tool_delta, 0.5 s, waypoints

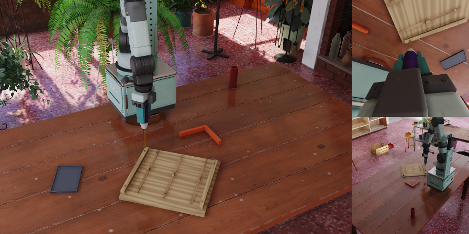R -108 882 1383, 0 100 -1, -41 -1 -91, 35. Camera 1068, 1 54 84, 100 -2 0

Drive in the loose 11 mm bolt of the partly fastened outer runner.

R541487497500500505490
